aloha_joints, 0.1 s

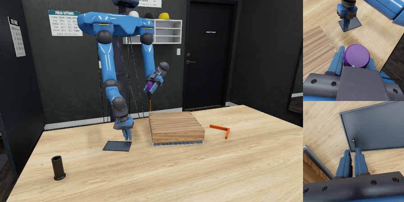R joints 26 23 69 12 -95 -155, 533 -388 803, 4 21 -98, -77 -61 -16, 12. L joints -27 13 110 41 -90 -45, 456 -142 1026, 7 -77 -63, -100 -9 0, 41. Torso joints 704. Base. Camera 1286 -963 1317, -67 68 -30, 72 70 -1
[-0.473, 0.234, 1.916, 0.715, -1.577, -0.789, 0.43, 0.459, 0.400, 1.203, 0.207, -1.652, -2.699, 0.13, 0.704, 0.000, 0.000, 0.000]

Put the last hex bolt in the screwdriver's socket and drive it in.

[-0.473, 0.234, 1.920, 0.716, -1.579, -0.787, 0.33, 0.467, 0.440, 1.107, 0.215, -1.631, -2.704, 0.13, 0.704, 0.000, 0.000, 0.000]
